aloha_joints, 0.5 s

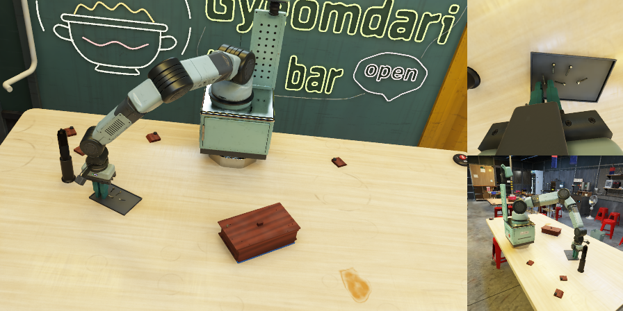R joints 25 71 -39 92 60 42 98, 314 -428 776, -4 1 -100, 18 98 1, 11. Camera 1511 -35 1917, -79 2 -61, -4 99 9
[0.438, 1.240, -0.674, 1.608, 1.042, 0.726, 1.702, 0.12]

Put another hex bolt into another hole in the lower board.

[0.429, 1.212, -0.689, 1.624, 1.027, 0.742, 1.708, 0.00]
